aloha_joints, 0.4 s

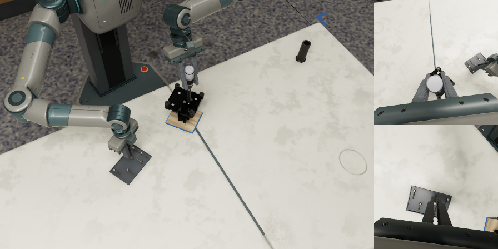R joints 79 45 -79 96 -97 93 23, 637 -287 796, 0 0 -100, -44 90 0, 10. L joints 104 16 -80 95 -95 97 -107, 648 -1 1033, 33 -3 -94, -9 -100 0, 33. Torso joints 582. Base. Camera 1322 -527 2128, -42 32 -85, 59 81 1
[1.813, 0.280, -1.405, 1.657, -1.650, 1.687, -1.865, 0.26, 1.380, 0.791, -1.385, 1.671, -1.700, 1.629, 0.406, 0.08, 0.582, 0.000, 0.000, 0.000]

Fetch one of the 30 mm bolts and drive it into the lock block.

[1.796, 0.284, -1.414, 1.673, -1.666, 1.675, -1.854, 0.14, 1.380, 0.790, -1.385, 1.670, -1.699, 1.629, 0.405, 0.08, 0.582, 0.000, 0.000, 0.000]
